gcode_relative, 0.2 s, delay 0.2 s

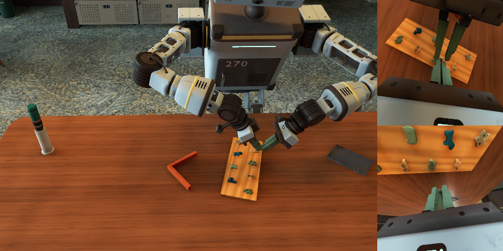R 479 -12 91, -1 55 -84, -100 0 1, 12. L 479 16 82, 0 -66 -75, -100 0 0, 2. Base. Camera 1353 -278 893, -78 1 -63, 2 100 0

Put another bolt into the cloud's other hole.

T1 G91 G1 X0.0 Y0.0 Z0.0 A0.0 B0.0 C0.0 S0.4
T2 G91 G1 X0.0 Y0.0 Z0.0 A0.0 B0.0 C0.0 S0.0
